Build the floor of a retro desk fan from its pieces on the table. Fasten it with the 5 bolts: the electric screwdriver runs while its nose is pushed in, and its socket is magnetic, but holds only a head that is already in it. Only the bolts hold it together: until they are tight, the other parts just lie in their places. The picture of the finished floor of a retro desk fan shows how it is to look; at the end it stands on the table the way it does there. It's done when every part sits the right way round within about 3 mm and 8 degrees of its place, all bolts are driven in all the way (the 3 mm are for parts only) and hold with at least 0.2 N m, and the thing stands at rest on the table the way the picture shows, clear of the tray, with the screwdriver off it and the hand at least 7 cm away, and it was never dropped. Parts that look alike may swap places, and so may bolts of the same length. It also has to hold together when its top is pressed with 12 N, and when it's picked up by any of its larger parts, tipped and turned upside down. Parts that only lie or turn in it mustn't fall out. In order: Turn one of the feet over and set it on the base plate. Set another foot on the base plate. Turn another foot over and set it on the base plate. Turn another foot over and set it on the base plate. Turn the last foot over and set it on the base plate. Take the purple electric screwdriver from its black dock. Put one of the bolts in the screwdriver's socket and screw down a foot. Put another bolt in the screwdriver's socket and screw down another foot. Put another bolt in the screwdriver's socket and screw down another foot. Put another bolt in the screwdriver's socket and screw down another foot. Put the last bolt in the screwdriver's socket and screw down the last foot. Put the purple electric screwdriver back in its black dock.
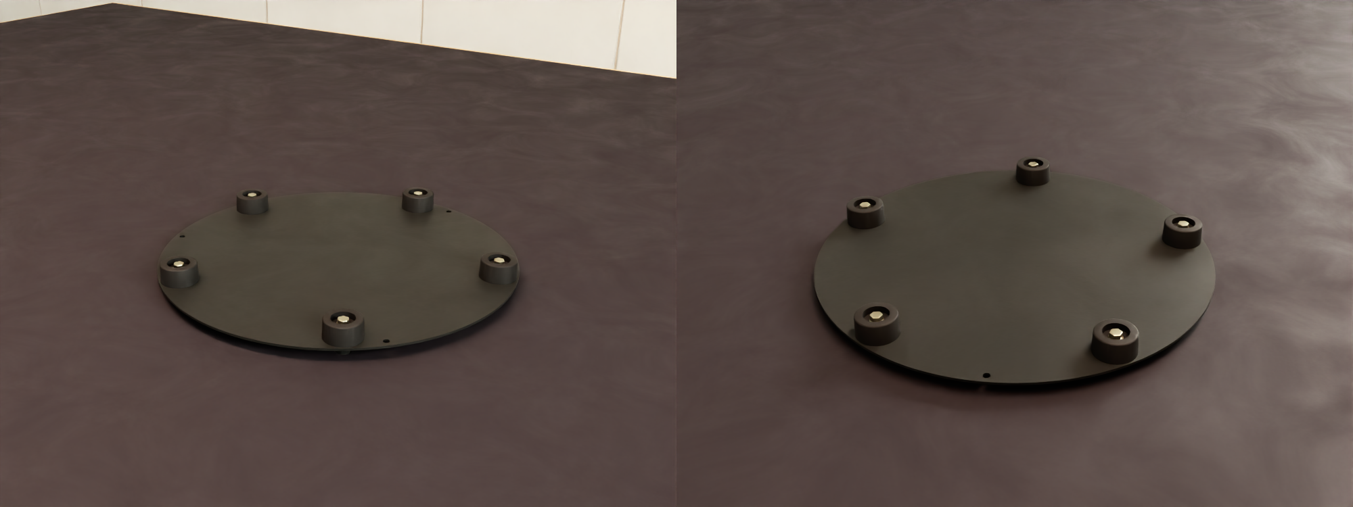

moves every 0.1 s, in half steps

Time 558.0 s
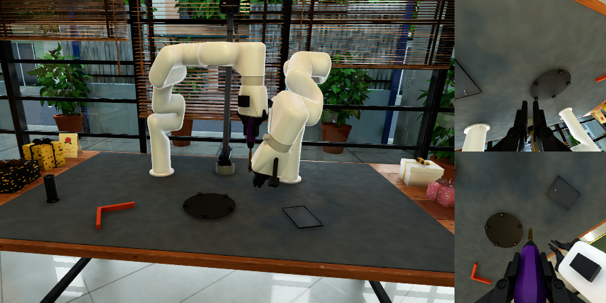C515 R521546488500600500571500429029e443499557 L527582463471590534405476483008e574494539

L531500498509442474500
L530502499509440474500
L530502502508438475500
L531502503507440477500
L533502505505438478500
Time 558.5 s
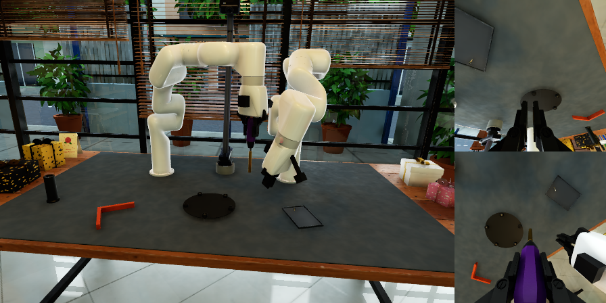C515 R521546488500600500571500429029e443499557 L536583463475593525427499431008e574491545

L532506506505440478500
L532508506504440480500
L532508509503438479500
L531508510501436480500
L529512512503438481500
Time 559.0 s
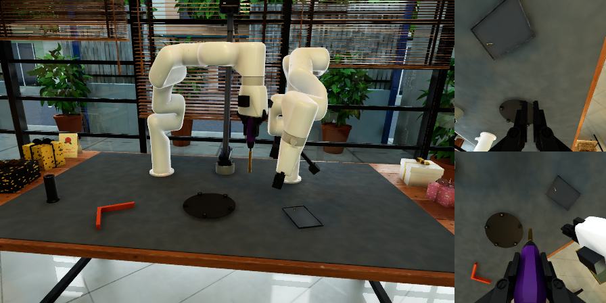C515 R521546488500600500571500429029e443499557 L544585465481597516479512403008e576487553

L534514513503436481500
L533514517502436483500
L530516520500438484500
L530522523502436486500
L529526528502436486500
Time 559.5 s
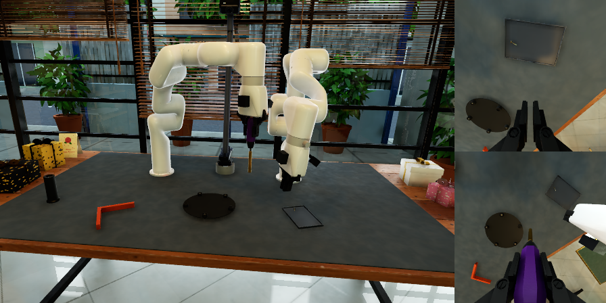C515 R521546487500600500571500429029e443499557 L553590471488599508540513409008e578485560

L532528530499434486500
L533536536499436489500
L536542541498436490500
L536548547495434490500
L534552550494434492500
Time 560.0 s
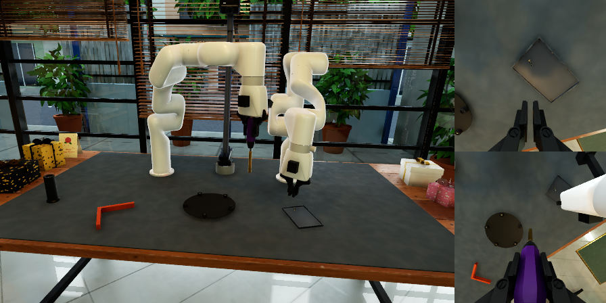C515 R521546488500600500571500429029e443499557 L562601481495600501586505449008e580484568

L529550546494442495500
L520542533494458495500
L515536526495468496500e490500502
L513534522497476497500e481500494
L508534515498486499500
